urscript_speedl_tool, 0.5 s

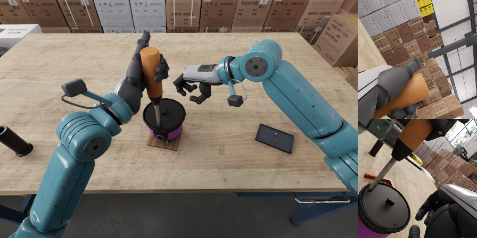R 25 354 379, -23 96 13, -83 -27 49, 3, tips 17 34 107, 18 61 108, 6 43 74. L -3 190 313, 93 -32 18, 15 -14 -98, 0, tips 65 -96 78, 20 -28 81, 5 -27 69. Base. Head 0 50. Camera 501, 0 77 64, 100 0 0

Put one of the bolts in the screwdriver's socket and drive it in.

speedl(in_tool([0.000, 0.000, 0.000, 0.00, 0.00, 0.00]), a=5) # right
rq_move(245) # right
set_thumb([0.000, 0.000, 0.000]) # right
set_index([0.000, 0.000, 0.000]) # right
set_middle([0.000, 0.000, 0.000]) # right
speedl(in_tool([-0.008, -0.002, -0.003, 0.00, 0.00, 0.00]), a=5) # left
rq_move(255) # left
set_thumb([0.000, 0.000, 0.000]) # left
set_index([0.000, 0.000, 0.000]) # left
set_middle([0.000, 0.000, 0.000]) # left
set_base([0.000, 0.000, 0.000])
set_head([0.00, 0.00])
